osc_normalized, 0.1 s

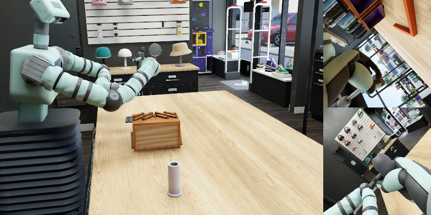R 472 136 352, -78 62 8, 62 78 -8, 0, tips 11 47 97, 17 25 96, 5 35 64. L 501 104 176, 89 42 -18, -43 91 0, 0, tips 15 -34 90, 16 -44 91, 5 -37 59. Base. Camera 354 -1507 543, 16 95 -27, 99 -17 -3

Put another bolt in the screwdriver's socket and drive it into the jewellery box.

[-0.004, 0.002, 0.001, 0.000, 0.000, 0.000, 1.00, 0.000, 0.000, 0.000, 0.000, 0.000, 0.000, 0.000, 0.000, 0.000, 0.000, 0.000, 0.000, 0.000, 0.000, 0.000, 1.00, 0.000, 0.000, 0.000, 0.000, 0.000, 0.000, 0.000, 0.000, 0.000, 0.000, 0.000, 0.000]
